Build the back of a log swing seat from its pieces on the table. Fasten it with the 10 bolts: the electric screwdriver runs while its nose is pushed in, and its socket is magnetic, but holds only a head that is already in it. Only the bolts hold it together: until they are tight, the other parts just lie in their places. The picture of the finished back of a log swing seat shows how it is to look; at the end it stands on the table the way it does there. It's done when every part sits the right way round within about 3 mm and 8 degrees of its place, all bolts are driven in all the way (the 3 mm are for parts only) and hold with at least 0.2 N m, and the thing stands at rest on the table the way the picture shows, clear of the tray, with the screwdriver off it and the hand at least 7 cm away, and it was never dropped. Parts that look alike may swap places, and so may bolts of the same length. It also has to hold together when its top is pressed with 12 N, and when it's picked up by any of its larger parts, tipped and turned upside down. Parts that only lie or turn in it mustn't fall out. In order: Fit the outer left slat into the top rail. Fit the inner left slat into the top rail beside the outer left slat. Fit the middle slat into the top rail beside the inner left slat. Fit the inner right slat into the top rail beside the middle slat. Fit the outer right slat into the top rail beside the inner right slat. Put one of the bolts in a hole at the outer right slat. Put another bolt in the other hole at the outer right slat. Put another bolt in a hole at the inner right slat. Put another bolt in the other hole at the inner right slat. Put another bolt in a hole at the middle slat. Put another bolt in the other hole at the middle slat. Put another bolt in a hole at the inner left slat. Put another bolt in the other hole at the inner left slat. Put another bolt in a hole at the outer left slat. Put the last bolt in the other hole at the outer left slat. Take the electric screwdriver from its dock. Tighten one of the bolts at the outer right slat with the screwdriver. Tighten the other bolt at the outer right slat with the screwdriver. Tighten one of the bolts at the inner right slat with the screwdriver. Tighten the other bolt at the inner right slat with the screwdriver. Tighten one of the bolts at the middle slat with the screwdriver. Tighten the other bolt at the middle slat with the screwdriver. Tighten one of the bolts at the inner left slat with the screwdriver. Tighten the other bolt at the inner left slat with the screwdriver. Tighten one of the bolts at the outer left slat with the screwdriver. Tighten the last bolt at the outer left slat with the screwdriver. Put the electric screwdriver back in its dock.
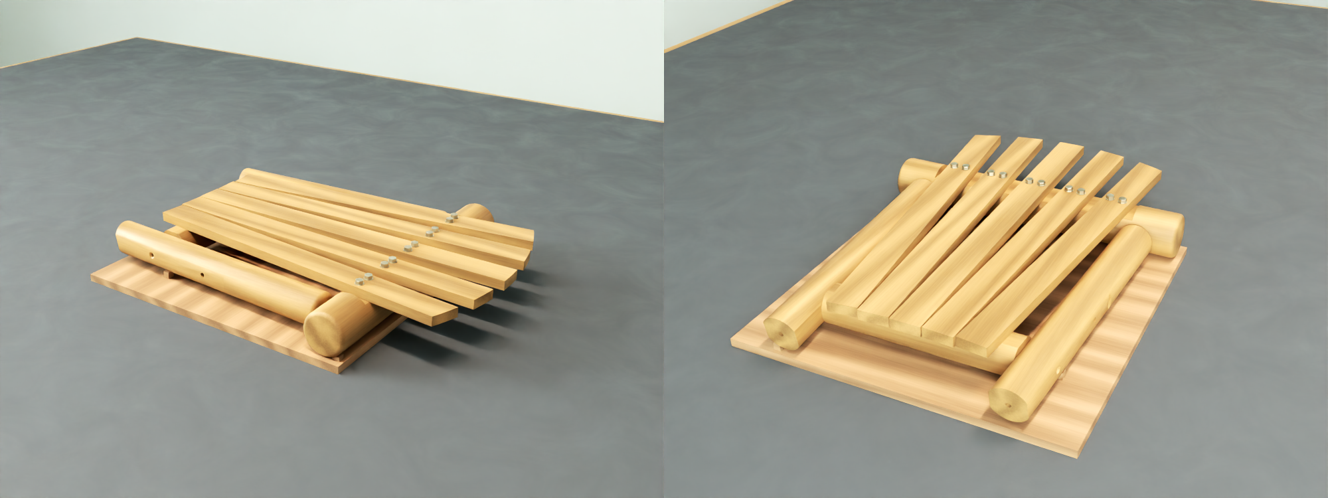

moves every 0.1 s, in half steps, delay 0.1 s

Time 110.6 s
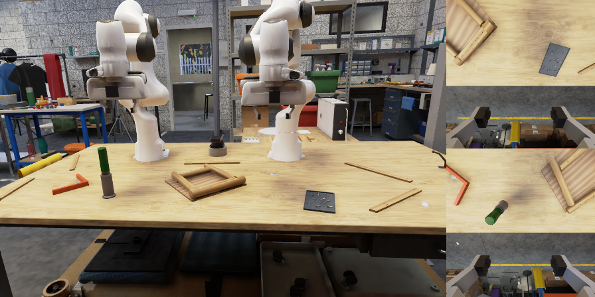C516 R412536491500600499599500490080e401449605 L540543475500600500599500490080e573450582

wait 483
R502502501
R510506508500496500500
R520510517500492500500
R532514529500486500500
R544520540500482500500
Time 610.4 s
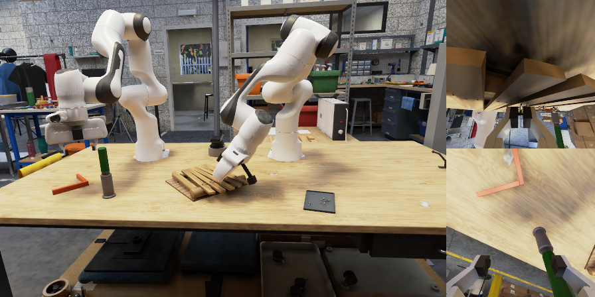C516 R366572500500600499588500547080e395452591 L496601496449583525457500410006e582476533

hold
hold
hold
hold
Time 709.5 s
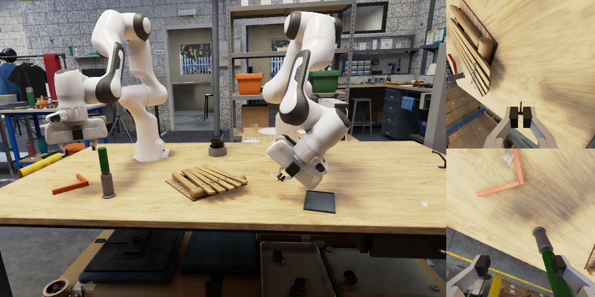C516 R366572500500600499588500547080e395452591 L546597481442577527572564473006e589467543

L453496527467552512500
L454494525467550512500e498494508
L454496525468552513500
L454498525468554515500
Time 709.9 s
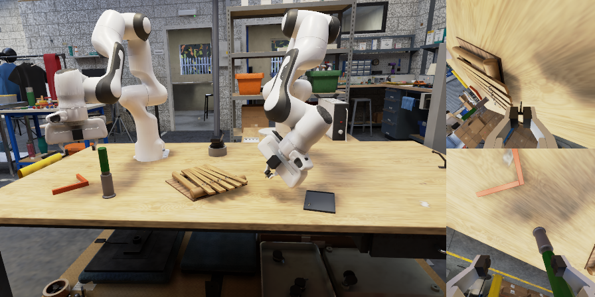C516 R366572500500600499588500548080e395452591 L536596487446579529547557432006e587466545

L453498527470554515500
L453498529470552514500
L452496526472552514500
L452496526472554516500
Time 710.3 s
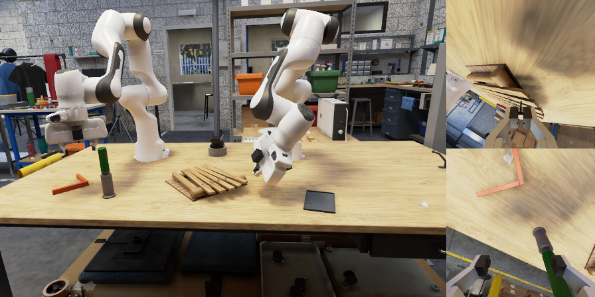C516 R366572500500600499588500547080e395452591 L526595492450580532508541409006e586465545

L454496525472554516500
L455494528474552517500
L457494528475552517500
L463496524479546514500
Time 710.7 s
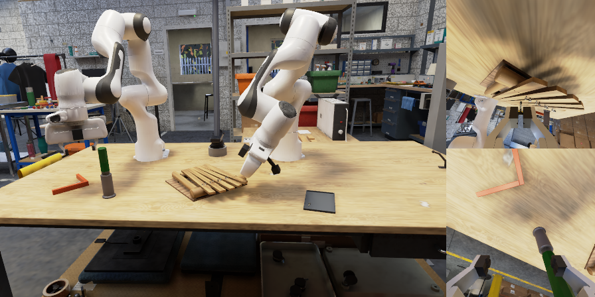C516 R366572500500600499588500548080e395452591 L515594498454582535465519408006e585465545

L469498519484536512500
L477498513489526509500
L484498510492518506500
L492498506495510503500
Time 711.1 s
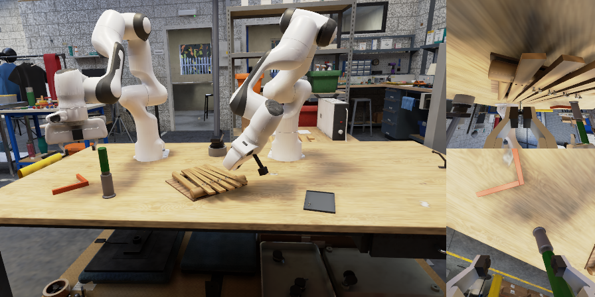C516 R366572500500600499588500547080e395452591 L509594502456582537439503421006e584466544

hold
L501500498
L501500498500500500500
L500500500
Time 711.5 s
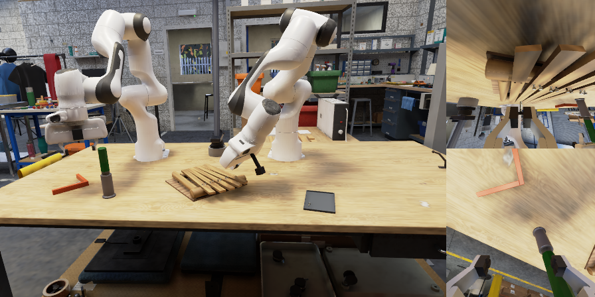C516 R366572500500600499588500547080e394452591 L507593503457583537436501424006e584466544

hold
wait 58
L500502500
L500508500
L500516500
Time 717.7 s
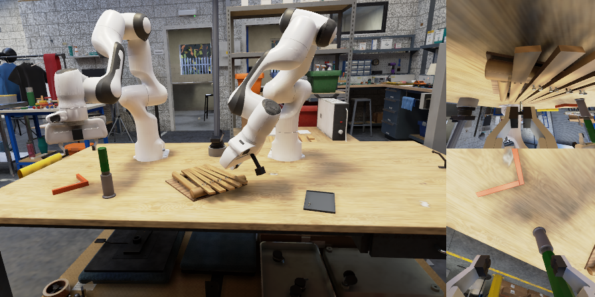C516 R366572500500600499588500547080e394452591 L508594503457583537435501424006e584466544

L499524502
L499526502
L500522500
L500516500
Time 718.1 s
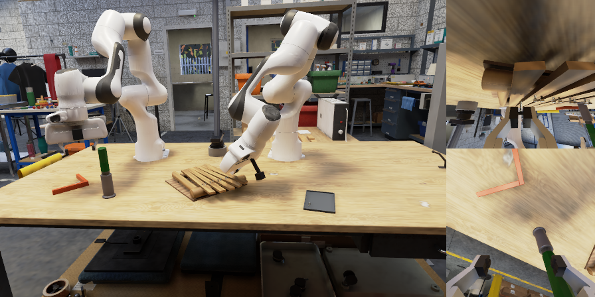C516 R366572500500600499588500548080e394452591 L508599503457582537435501424006e584469540

L500510500
L501506498
hold
L498502499
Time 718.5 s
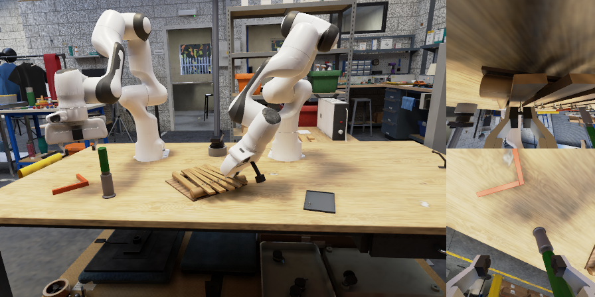C516 R366572500500600499588500547080e394452591 L508600503457582537435501424006e584471538

L497502501
hold
hold
L501500498
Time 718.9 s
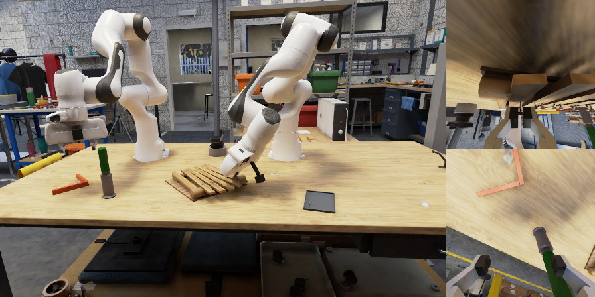C516 R366572500500600499588500547080e394452591 L507601503457583537435501424006e584471538

L501500498
hold
L502500501
hold
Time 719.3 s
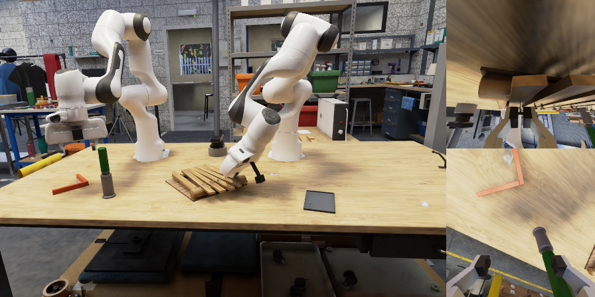C516 R366572500500600499588500547080e394452591 L507601503457583537435501424006e584471538

L499500502
L499502502
L500502500
L500502500
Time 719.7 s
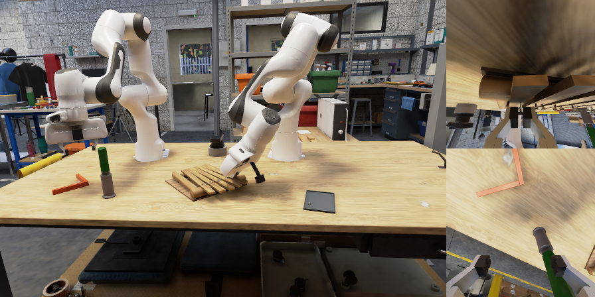C516 R366572500500600499588500547080e394452591 L507601503457583537435501424006e584471538

hold
hold
hold
hold
hold
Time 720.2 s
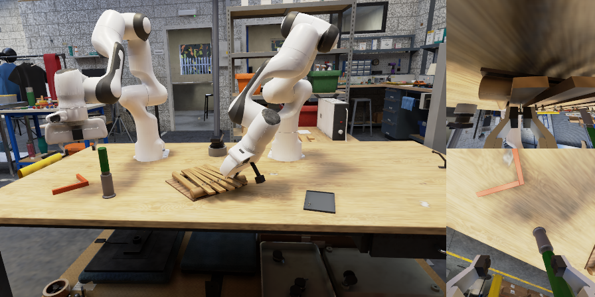C516 R366572500500600499588500547080e394452591 L507601503457583537435501424006e584471538

hold
hold
hold
hold
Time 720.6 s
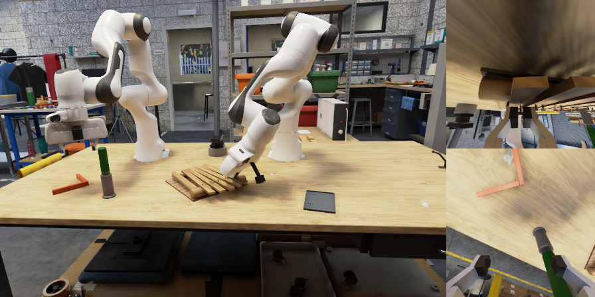C516 R366572500500600499588500547080e394452591 L507601503457583537435501424006e584471538

hold
hold
hold
hold
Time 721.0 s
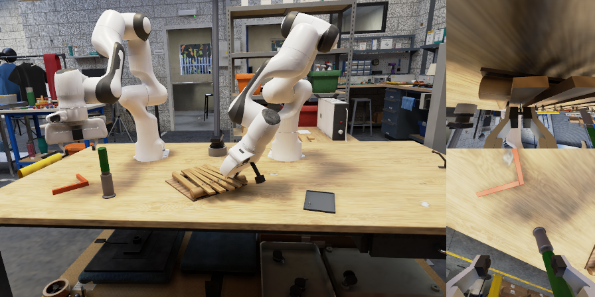C516 R366572500500600499588500547080e394452591 L507601503457583537435501424006e584471538

hold
hold
hold
hold
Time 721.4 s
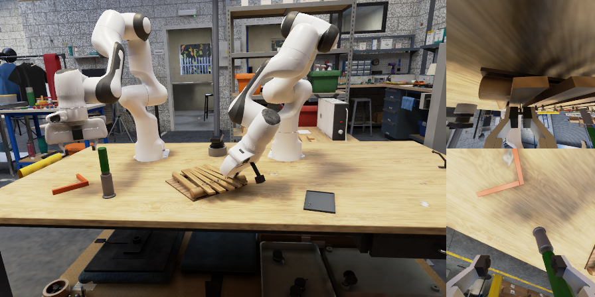C516 R366572500500600499588500547080e394452591 L507601503457583537435501424006e584471538

L500500500499502502514
L500500500499502502506
L500500500500500500500
hold
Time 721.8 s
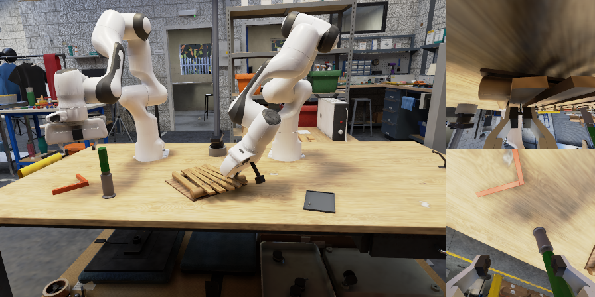C516 R366572500500600499588500547080e394452591 L507601503457582537435500424007e585471538

hold
hold
hold
hold
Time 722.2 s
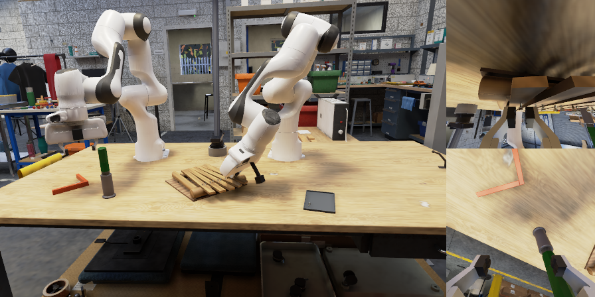C516 R366572500500600499588500547080e394452591 L507601503457582537435500424012e584471538

hold
hold
hold
hold
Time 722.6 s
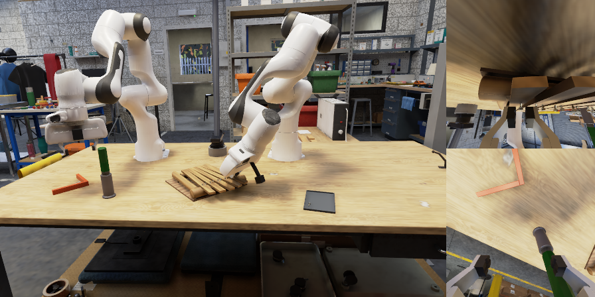C516 R366572500500600499588500547080e394452591 L507601503457582537435500424012e584471538

hold
hold
hold
hold
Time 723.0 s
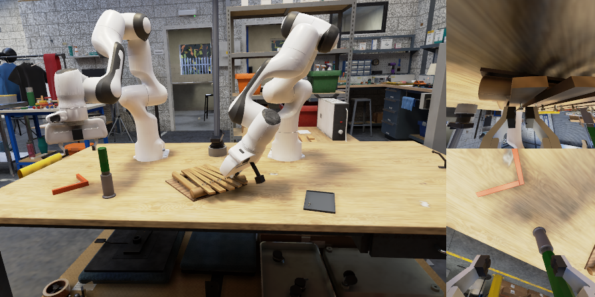C516 R366572500500600499588500547080e394452591 L507601503457582537435500424012e584471538

hold
hold
hold
hold
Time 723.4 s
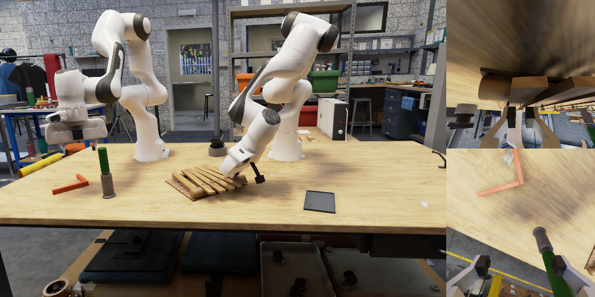C516 R366572500500600499588500547080e394452591 L507601503457582537435500424012e584471538

hold
hold
hold
hold
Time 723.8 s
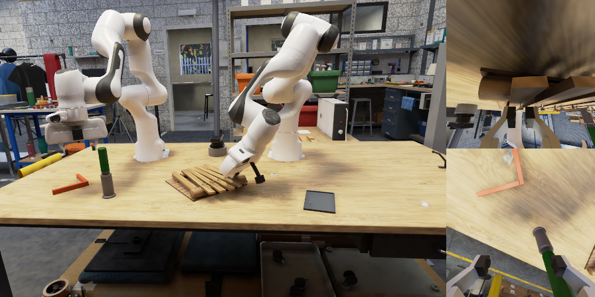C516 R366572500500600499588500547080e394452591 L507601503457582537435500424012e584471538

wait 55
L501498498
L501492498
L500482500
L500470500500500500503
L500462500
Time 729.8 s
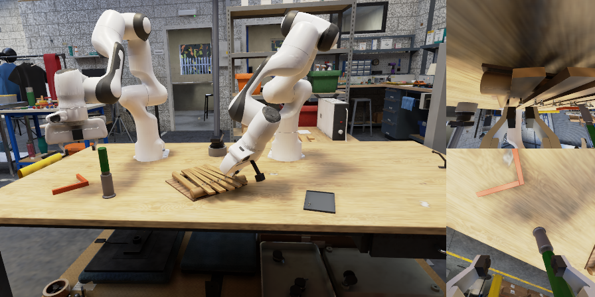C516 R366572500500600499588500547080e394452591 L507598503457582537435500424012e585470539

L500458500500500500495
L500464500
L500472500
L500482500
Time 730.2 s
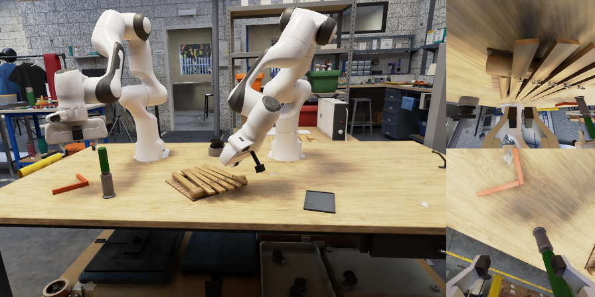C516 R366572500500600499588500547080e395452591 L507590503457583536435500424009e584465546

hold
hold
hold
hold
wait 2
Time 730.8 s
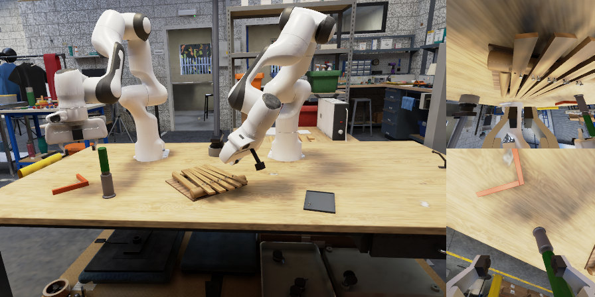C516 R366572500500600499588500548080e394452591 L507589503457582537435500424009e584464547

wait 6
L501500498503494499500
L502500494505486497500
L503500490508478496500
L504500487511472497500e496498501
L506500483516464497500
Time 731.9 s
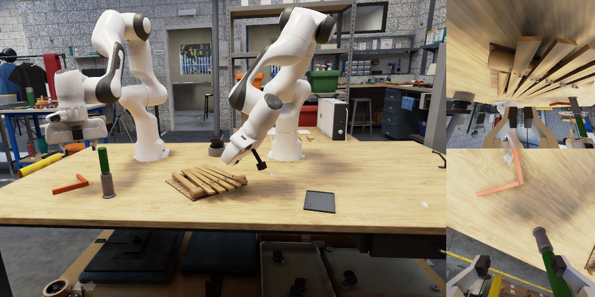C516 R366572500500600499588500547080e394452591 L508589502455582535443504418009e584464547

L509500478519456494500
L512500475521448492500
L514498471525442493500
L517500468527436494500e497498501
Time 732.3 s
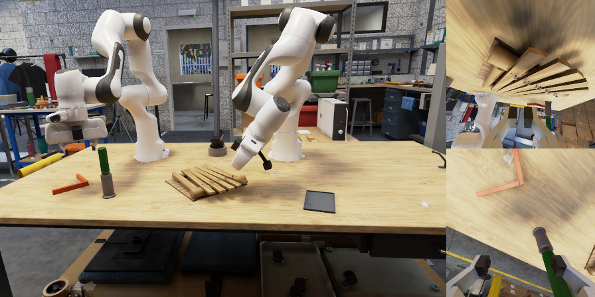C516 R366572500500600499588500547080e394452591 L510589497448580531472518406009e584464547

L520500464531432495500
L525500462535426495500
L531500457539422496500e499498502
L533500456540418498500
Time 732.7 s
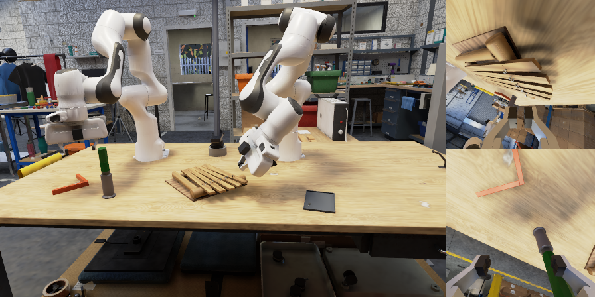C516 R366572500500600499588500548080e394452591 L514589490438576519523541412009e584464547

L536500455542416501500
L542500455546412502500e499498502
L546500456547410505500
L550500457548410509500e497498503
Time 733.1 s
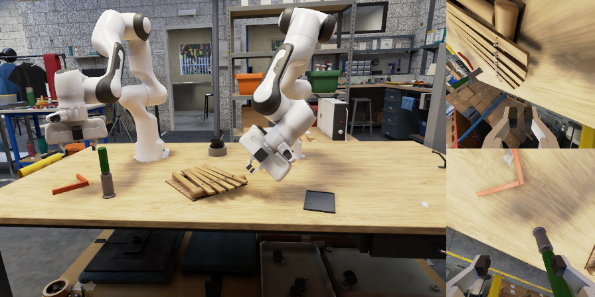C516 R366572500500600499588500547080e394452591 L522589480431573501566564461009e584463548

L553502458546410513500
L555500461546410515500
L558500464547412517500e499498504
L559500467546414521500
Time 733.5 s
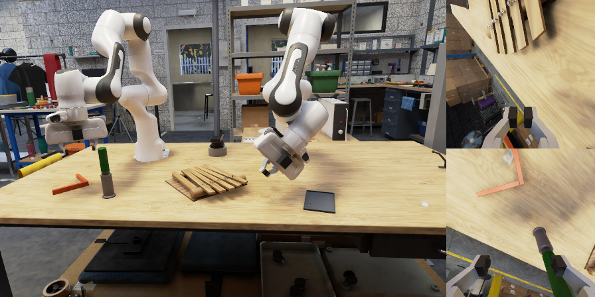C516 R366572500500600499588500547080e394452591 L533589471432570479562571534009e585463548

L558498470543414524500
L559500475540416526500e499498504
L555500478538422527500
L552500481533426528500
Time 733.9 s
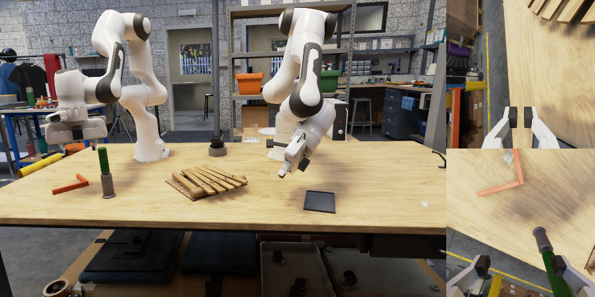C516 R366572500500600499588500547080e394452591 L546589464440569460510557582009e585463549

L553500486531430527500e499498502
L548498488527436528500
L541498490523442526500
L538500493521446526500e499498502
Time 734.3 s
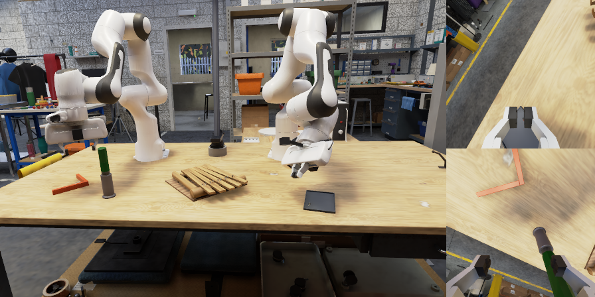C516 R366572500500600499588500547080e394452591 L557588461450568446454532583009e585462549

L533498494518452523500
L528498497515460519500
L524500497512466516500
L518500497508474513500
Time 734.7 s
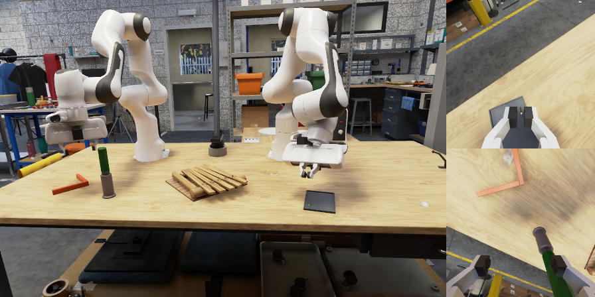C516 R366572500500600499588500547080e394452591 L564588460459568439423510563009e585462550

L513500498505482510500e496498501
L508500501502488507500
hold
hold
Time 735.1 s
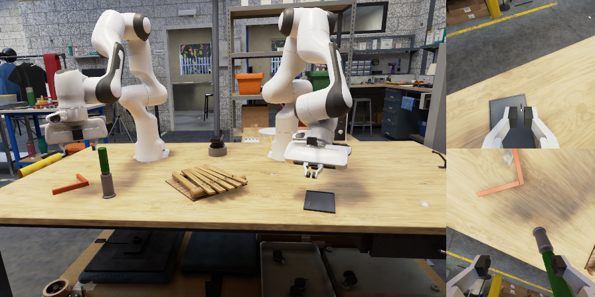C516 R366572500500600499588500547080e394452591 L568588459463568436413500550009e585462550

L500500500
hold
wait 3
L500508500502500501500
L500520500
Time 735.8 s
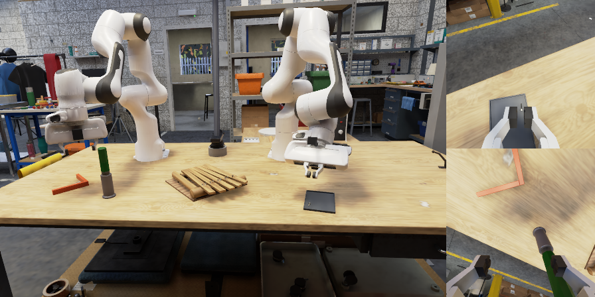C516 R366572500500600499588500547080e394452591 L568588459464568436413500549009e585462550

L500536500
L500546500
L502554501
L500552500
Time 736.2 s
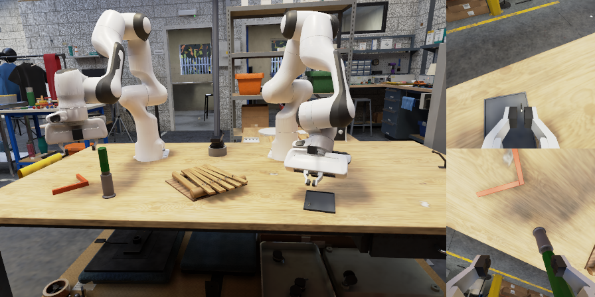C516 R366572500500600499588500548080e394452591 L568597459464568437413500550009e586466545

L499542502
L500526500
L502512501
hold
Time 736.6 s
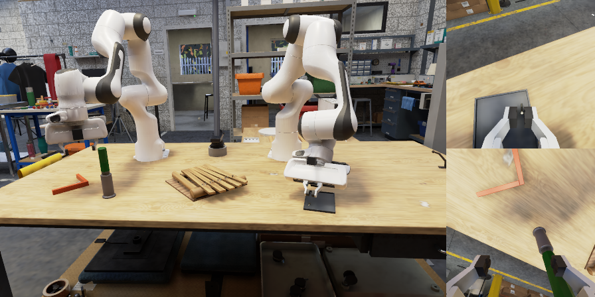C516 R366572500500600499588500548080e394452591 L568605460464568437413499549009e587471539

hold
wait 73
L499504502
L497510501
L497520501500498500500
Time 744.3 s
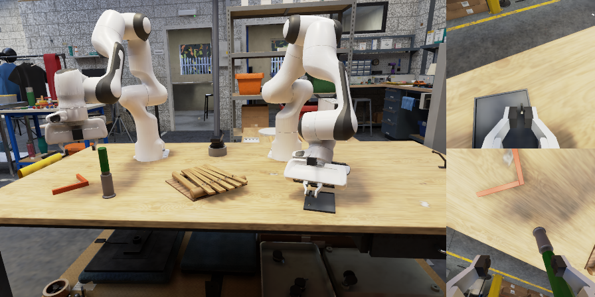C516 R366572500500600499588500547080e394452591 L568605460464568437413500549009e587471539

L499524502
L501524503
L502516501
L500512500
